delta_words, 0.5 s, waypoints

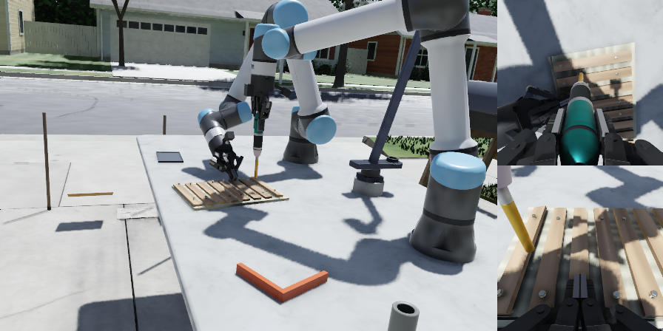R -23 407 1362, 40 52 -75, -88 0 -47, 0. L 50 224 1342, 0 100 0, 31 0 -95, 30. Camera 443, 2 26 96, 100 -7 0

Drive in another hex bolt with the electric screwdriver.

R right 1 down 6 tipaway 1 L left 34 down 1 away 30 tipleft 1 close 9
